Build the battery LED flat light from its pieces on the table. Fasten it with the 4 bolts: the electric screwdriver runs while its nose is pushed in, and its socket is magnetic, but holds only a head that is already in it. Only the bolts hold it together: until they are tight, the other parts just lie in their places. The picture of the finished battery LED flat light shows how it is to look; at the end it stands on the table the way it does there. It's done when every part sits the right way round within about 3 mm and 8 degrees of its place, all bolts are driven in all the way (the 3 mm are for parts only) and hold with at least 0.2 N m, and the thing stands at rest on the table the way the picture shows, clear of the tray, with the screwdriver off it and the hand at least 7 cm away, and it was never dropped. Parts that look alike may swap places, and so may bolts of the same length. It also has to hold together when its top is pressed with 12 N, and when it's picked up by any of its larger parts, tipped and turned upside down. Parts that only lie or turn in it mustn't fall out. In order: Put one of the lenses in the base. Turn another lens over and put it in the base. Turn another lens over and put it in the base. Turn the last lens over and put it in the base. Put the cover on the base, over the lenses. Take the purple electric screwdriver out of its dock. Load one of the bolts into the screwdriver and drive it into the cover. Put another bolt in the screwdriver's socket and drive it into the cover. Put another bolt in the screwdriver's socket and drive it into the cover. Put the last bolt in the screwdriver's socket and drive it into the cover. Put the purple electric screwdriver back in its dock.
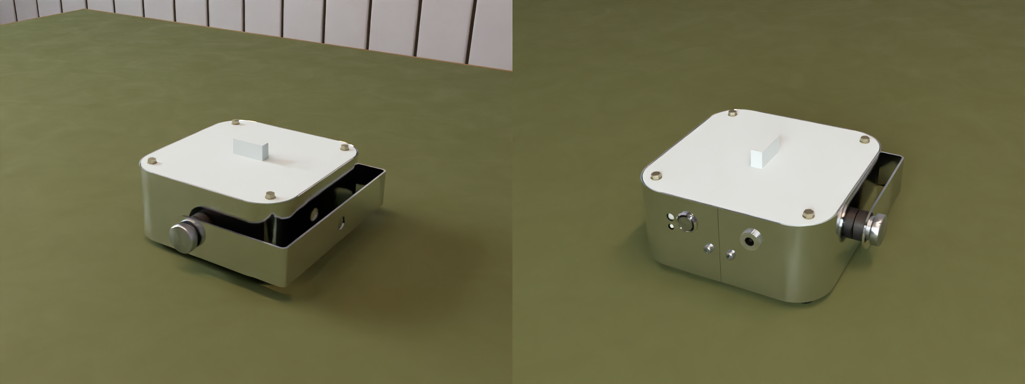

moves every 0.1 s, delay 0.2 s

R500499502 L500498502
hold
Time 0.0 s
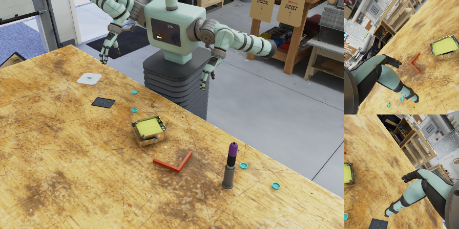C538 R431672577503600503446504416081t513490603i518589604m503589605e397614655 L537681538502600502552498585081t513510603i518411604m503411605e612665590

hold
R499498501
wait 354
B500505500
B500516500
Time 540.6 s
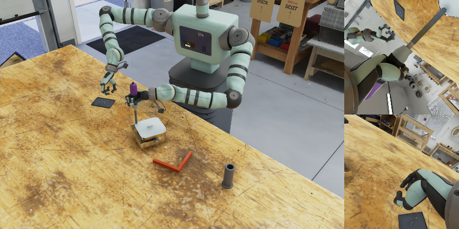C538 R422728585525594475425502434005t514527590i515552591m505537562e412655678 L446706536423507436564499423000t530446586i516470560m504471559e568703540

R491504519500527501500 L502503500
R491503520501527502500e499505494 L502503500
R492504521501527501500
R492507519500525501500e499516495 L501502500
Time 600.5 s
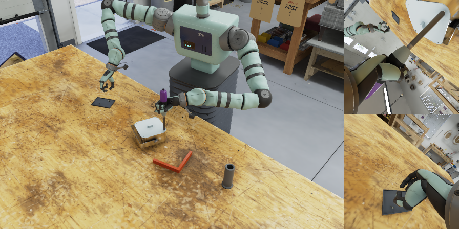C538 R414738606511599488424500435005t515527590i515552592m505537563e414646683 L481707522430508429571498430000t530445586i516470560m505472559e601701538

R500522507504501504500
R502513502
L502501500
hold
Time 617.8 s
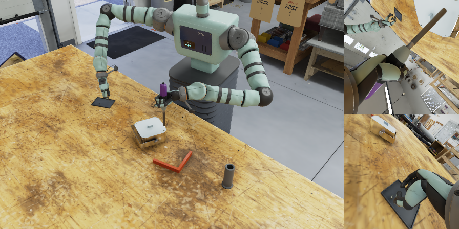C538 R412750610518598502506501400005t514527590i515552592m505536562e413652681 L481699523430507429571498430000t530445586i517470560m505472559e601698537

R501495498501474497500
R501495498501474497500
R501495498502475497500
R501494499502475497500
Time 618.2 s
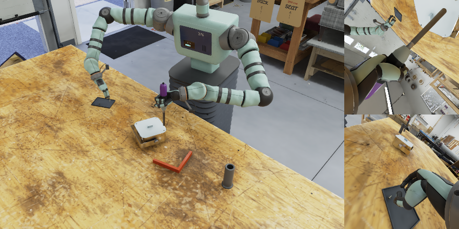C538 R411749610520597510545500411005t514527590i515552592m505536562e412655675 L481699523430507429571498430000t530445586i517470560m505472559e601698537

R502495499503474497500
R502496498503474498500 Lm499491489
R502495498503474498500
R502495498503474498500
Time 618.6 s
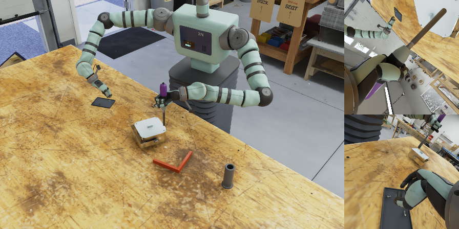C538 R411747610519596521576500435005t514527590i515552592m505536562e411659665 L481699523430507429571498430000t530445586i517470560m505472559e601698537

R502494498503474499500
R502495498503474499500
R502498499503477499500
R502503499503481500500
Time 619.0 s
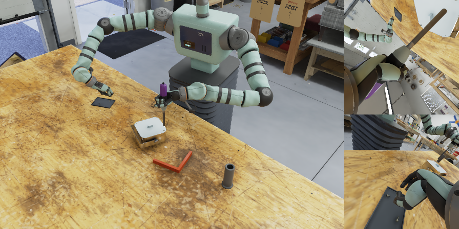C538 R410746609511595530595499469005t514527590i515552592m505536562e413661652 L481699523430507429571498430000t530445586i517470560m504472559e601698537

R502510499502489500500 Lm501491489
R502514499501496500500
R502510500
hold
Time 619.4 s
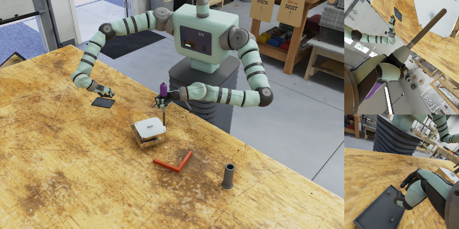C538 R410749608505593535600498492005t514527590i515552592m505536562e416665642 L481699523430507429571498430000t530445586i517470560m505472559e601698537

R501499501
hold
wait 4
Lm499491489
hold
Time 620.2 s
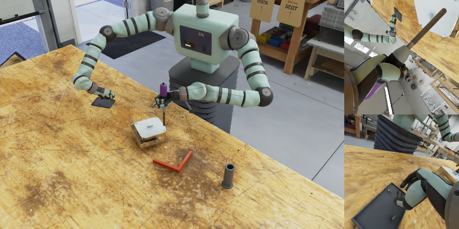C538 R410751608504593535600499492005t514527590i515552592m505536562e417667640 L481699523430507429571498430000t530445586i517470560m504472559e601698537

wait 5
Li501491484m501491489
R501498502
R501500503
R501502505
R502504508500502500500
R503506511
R504508511499502500500
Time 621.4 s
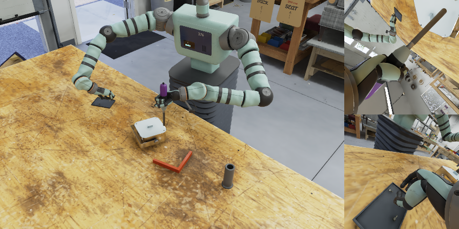C538 R410752609504593535600499492005t514527590i515552592m505536562e417668641 L481699523430507429571498430000t530445586i516470560m505472559e601698537

R503509509499502500500
R502507506
R501505503
R501503501 Lm500491489
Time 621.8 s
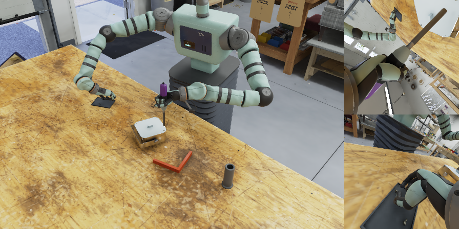C538 R411756613505594535599499489005t514527590i515552592m505536562e416669644 L481699523430507429571498430000t530445586i516470560m505472559e601698537

R501501500
R501499501500500501500
hold
R501498501
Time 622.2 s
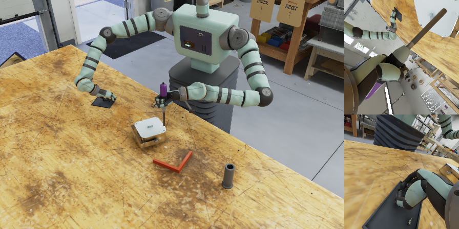C538 R411758613505594535599499488005t514527590i515552592m505536562e416671644 L481699523430507429571498430000t530445586i516470560m505472559e601698537

Lm499491489
Rt500505500i500495500
hold
Ri500495500
Rt501503500i501495500
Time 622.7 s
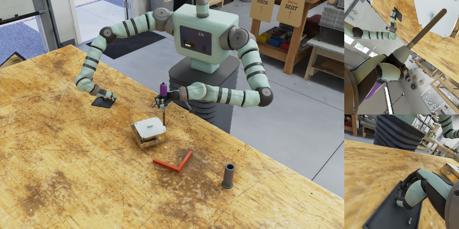C538 R411758613505594535599499488003t514528590i515551592m505536562e416670644 L481699523430507429571498430000t530445586i516470560m504472559e601698537

Rt500502500i500495500
Rt500503500 Lm501491489
Rt500501499i500498499
Rm500500499 Li502491483
